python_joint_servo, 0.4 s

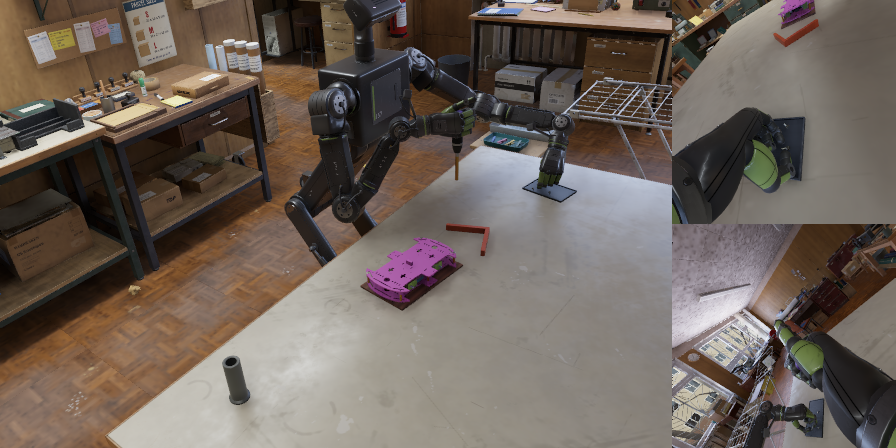R joints 14 11 -26 143 16 -54 96, 402 13 1118, 26 97 4, 96 -26 7, 0, tips 67 95 80, 21 43 75, 5 41 74, -11 39 73, -28 41 73. L joints 44 34 -27 52 81 -88 -71, 513 300 757, -19 -7 -98, -32 95 0, 4, tips 18 -33 105, 18 -61 107, 6 -43 74, -10 -40 66, -21 -39 60. Torso joints 391. Base. Camera 1198 -1470 1759, -59 62 -52, 76 64 -9
right.servo_j([0.248, 0.201, -0.451, 2.496, 0.281, -0.937, 1.681])
right.gripper.move(0.000)
right.move_thumb(0.067, 0.095, 0.080)
right.move_index(0.021, 0.043, 0.075)
right.move_middle(0.005, 0.041, 0.074)
right.move_ring(-0.011, 0.039, 0.073)
right.move_little(-0.028, 0.041, 0.073)
left.servo_j([0.765, 0.596, -0.476, 0.910, 1.419, -1.534, -1.243])
left.gripper.move(0.004)
left.move_thumb(0.018, -0.033, 0.105)
left.move_index(0.018, -0.061, 0.107)
left.move_middle(0.006, -0.043, 0.074)
left.move_ring(-0.010, -0.040, 0.066)
left.move_little(-0.021, -0.039, 0.060)
torso.move(0.391)
base.move(0.000, 0.000, 0.000)

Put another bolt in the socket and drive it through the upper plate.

right.servo_j([0.256, 0.200, -0.451, 2.495, 0.282, -0.946, 1.681])
right.move_thumb(0.065, 0.096, 0.079)
right.move_index(0.022, 0.043, 0.070)
right.move_middle(0.006, 0.042, 0.070)
right.move_ring(-0.011, 0.040, 0.069)
right.move_little(-0.028, 0.041, 0.071)
left.servo_j([0.762, 0.592, -0.478, 0.899, 1.416, -1.530, -1.249])
left.gripper.move(0.006)
left.move_thumb(0.017, -0.032, 0.108)
left.move_index(0.017, -0.062, 0.109)
left.move_middle(0.006, -0.043, 0.075)
left.move_ring(-0.010, -0.041, 0.065)
